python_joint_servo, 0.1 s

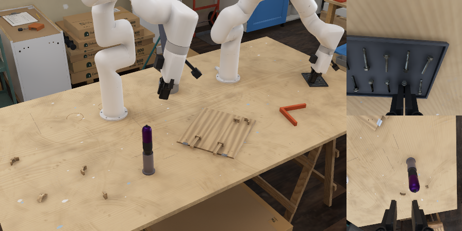R joints 3 -3 6 105 -13 87 -58, 488 -316 320, -11 -25 -96, 93 -36 -1, 22. L joints -9 29 -44 122 28 55 -8, 337 657 31, -12 -23 -97, 89 -45 0, 2. Camera 1516 -924 983, -71 45 -54, 53 85 0
right.servo_j([0.048, -0.058, 0.113, 1.837, -0.228, 1.518, -1.017])
right.gripper.move(0.022)
left.servo_j([-0.154, 0.507, -0.769, 2.131, 0.488, 0.965, -0.145])
left.gripper.move(0.002)

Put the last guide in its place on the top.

right.servo_j([-0.014, 0.062, 0.051, 1.689, -0.216, 1.612, -0.925])
left.servo_j([-0.155, 0.510, -0.767, 2.130, 0.490, 0.964, -0.146])
left.gripper.move(0.000)
